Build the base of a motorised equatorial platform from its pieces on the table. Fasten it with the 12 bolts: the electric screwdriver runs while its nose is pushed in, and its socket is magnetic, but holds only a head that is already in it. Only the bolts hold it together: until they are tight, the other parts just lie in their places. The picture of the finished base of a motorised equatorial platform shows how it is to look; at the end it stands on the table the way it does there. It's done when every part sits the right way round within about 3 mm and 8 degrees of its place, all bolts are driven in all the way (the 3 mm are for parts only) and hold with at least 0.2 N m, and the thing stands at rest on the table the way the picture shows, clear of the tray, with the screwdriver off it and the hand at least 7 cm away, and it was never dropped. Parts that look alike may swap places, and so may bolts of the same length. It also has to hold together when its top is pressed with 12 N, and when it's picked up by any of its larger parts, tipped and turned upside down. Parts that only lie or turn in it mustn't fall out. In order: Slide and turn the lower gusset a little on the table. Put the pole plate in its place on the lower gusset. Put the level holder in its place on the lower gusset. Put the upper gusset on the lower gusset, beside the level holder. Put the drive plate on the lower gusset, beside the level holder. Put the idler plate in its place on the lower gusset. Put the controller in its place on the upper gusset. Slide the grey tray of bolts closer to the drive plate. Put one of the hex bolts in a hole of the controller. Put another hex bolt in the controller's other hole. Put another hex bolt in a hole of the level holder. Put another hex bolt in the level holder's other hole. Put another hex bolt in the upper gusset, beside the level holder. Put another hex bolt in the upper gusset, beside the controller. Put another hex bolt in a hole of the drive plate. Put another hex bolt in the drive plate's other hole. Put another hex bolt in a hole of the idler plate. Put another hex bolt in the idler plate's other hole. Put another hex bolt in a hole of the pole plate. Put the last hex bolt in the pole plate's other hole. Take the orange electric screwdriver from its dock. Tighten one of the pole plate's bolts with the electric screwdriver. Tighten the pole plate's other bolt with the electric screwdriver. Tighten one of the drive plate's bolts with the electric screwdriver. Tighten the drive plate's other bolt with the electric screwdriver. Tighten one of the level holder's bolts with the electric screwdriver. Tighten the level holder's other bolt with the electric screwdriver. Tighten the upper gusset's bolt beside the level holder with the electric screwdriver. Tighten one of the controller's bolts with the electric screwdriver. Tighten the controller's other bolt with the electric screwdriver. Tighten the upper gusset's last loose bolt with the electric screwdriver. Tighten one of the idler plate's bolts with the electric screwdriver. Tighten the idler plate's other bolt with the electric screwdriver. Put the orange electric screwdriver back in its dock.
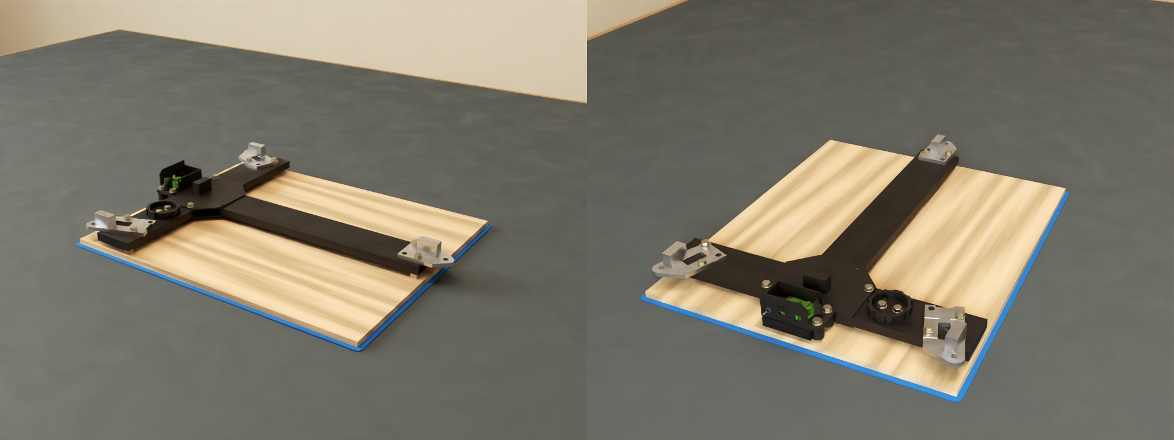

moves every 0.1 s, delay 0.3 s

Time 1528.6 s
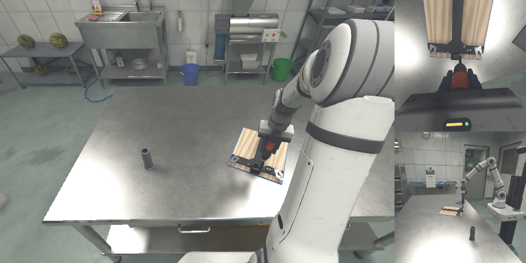C543 R570642373499600498596500473036e550525304 E500543

hold
hold
hold
hold
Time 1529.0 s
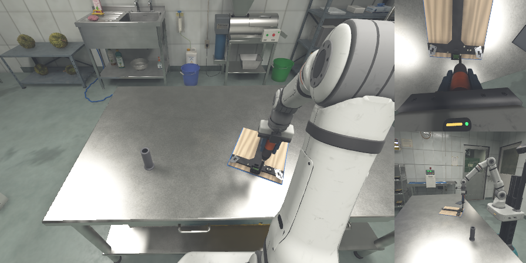C543 R570642373499600498596500473036e550525304 E500543

hold
hold
hold
hold
